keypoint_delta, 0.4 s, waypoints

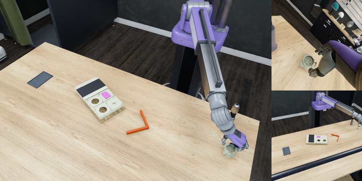R 484 932 555, 1 100 1, 94 0 -35, 62, tips 15 9 122, 24 87 123, 6 86 123, -8 31 78, -18 32 70. Base. Camera 1021, 1 71 71, 100 -1 0

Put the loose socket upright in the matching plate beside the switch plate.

R506545507504501498496501503t500500500i500500500m500500500r500500499l500500500
